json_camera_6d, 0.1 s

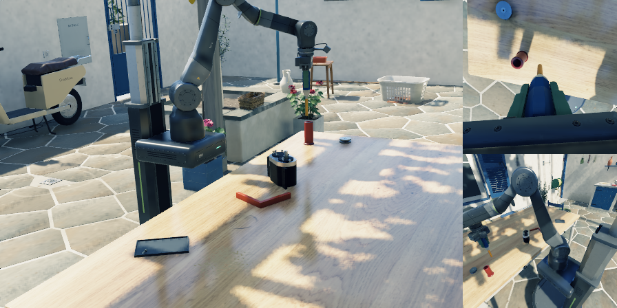R 316 -295 2285, 5 95 29, -22 30 -93, 30. Base. Camera 1441, -5 -96 -29
{"arm": {"position": [0.316, -0.295, 2.285], "rotation": [0.975, 0.017, -0.221, -0.216, 0.299, -0.930], "gripper": 0.030}, "base": [0.000, 0.000, 0.000]}

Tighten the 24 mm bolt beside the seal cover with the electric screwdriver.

{"arm": {"position": [0.305, -0.284, 2.237], "rotation": [0.964, 0.033, -0.266, -0.263, 0.297, -0.918], "gripper": 0.020}, "base": [0.000, 0.000, 0.000]}
